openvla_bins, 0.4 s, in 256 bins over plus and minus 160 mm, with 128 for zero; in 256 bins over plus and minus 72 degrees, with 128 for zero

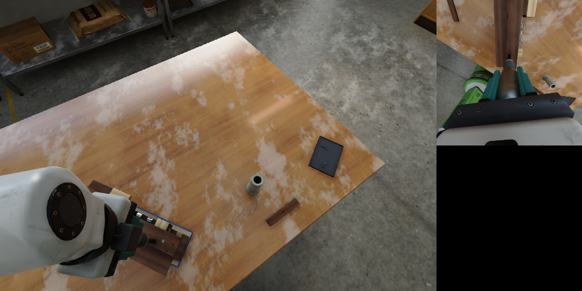R -157 163 357, -1 47 89, 15 -87 46, 34. Base. Head -8 62. Camera 711, 0 -47 -88

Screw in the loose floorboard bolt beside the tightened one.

128 128 128 128 128 128 1 128 128 128 128 128
